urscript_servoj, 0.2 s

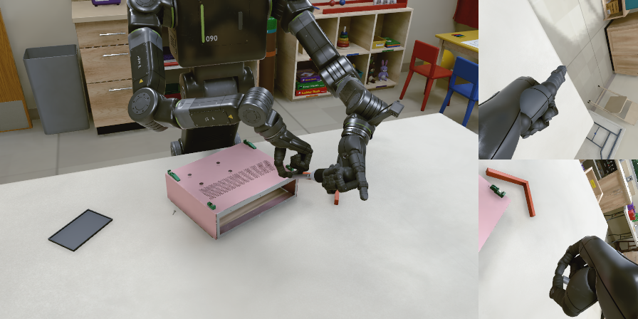R joints 51 10 -51 78 59 -73 -55, 514 40 188, 30 -5 -95, -12 99 -9, 0, tips 18 39 106, 20 52 108, 6 45 63, -10 43 56, -22 41 51. L joints 58 12 -38 54 68 -49 100, 702 14 304, 28 -96 -5, -55 -21 81, 0, tips 65 -95 80, 22 -38 73, 5 -31 65, -11 -30 65, -29 -45 76. Torso joints 393. Base. Camera 1318 -379 792, -81 28 -52, 32 95 0
servoj([0.8951, 0.1700, -0.8934, 1.3672, 1.0338, -1.2776, -0.9644]) # right
rq_move(255) # right
set_thumb([0.018, 0.039, 0.106]) # right
set_index([0.020, 0.052, 0.108]) # right
set_middle([0.006, 0.045, 0.063]) # right
set_ring([-0.010, 0.043, 0.056]) # right
set_little([-0.022, 0.041, 0.051]) # right
servoj([1.0064, 0.2030, -0.6627, 0.9411, 1.1954, -0.8604, 1.7429]) # left
rq_move(255) # left
set_thumb([0.065, -0.095, 0.080]) # left
set_index([0.022, -0.038, 0.073]) # left
set_middle([0.005, -0.031, 0.065]) # left
set_ring([-0.011, -0.030, 0.065]) # left
set_little([-0.029, -0.045, 0.076]) # left
set_torso([0.393])
set_base([0.000, 0.000, 0.0000])

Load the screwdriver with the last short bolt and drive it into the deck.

servoj([0.8945, 0.1747, -0.8906, 1.3775, 1.0318, -1.2737, -0.9646]) # right
set_thumb([0.018, 0.045, 0.104]) # right
set_index([0.020, 0.048, 0.106]) # right
set_middle([0.006, 0.044, 0.063]) # right
set_ring([-0.011, 0.043, 0.056]) # right
set_little([-0.021, 0.041, 0.051]) # right
servoj([1.0095, 0.2032, -0.6663, 0.9425, 1.1901, -0.8669, 1.7554]) # left
set_thumb([0.064, -0.096, 0.080]) # left
set_index([0.022, -0.039, 0.069]) # left
set_middle([0.005, -0.034, 0.061]) # left
set_ring([-0.012, -0.032, 0.062]) # left
set_little([-0.029, -0.045, 0.075]) # left
set_base([0.000, 0.000, 0.0002])
